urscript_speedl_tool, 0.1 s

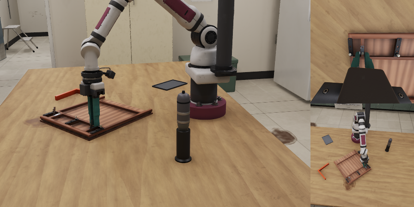R -214 457 1148, -1 100 -8, -69 5 72, 13. Camera 1254, -1 33 95, 100 2 0

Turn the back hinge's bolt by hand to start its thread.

speedl(in_tool([0.000, 0.006, 0.001, -0.01, 0.01, -1.48]), a=5)
rq_move(213)
